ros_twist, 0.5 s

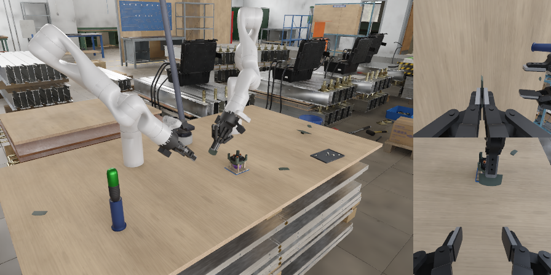R 392 -259 150, 0 71 -71, 100 4 4, 57. L 404 -121 157, 0 -58 -81, -1 -81 58, 2. Camera 1218 -855 645, -71 59 -38, 64 77 1

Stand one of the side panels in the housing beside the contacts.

right_twist: {linear: {x: -0.079, y: -0.220, z: -0.028}, angular: {x: -0.33, y: -0.23, z: 0.28}}
right_gripper: {position: 0.057}
left_twist: {linear: {x: -0.004, y: 0.109, z: -0.014}, angular: {x: 0.66, y: -0.02, z: -0.05}}
left_gripper: {position: 0.000}
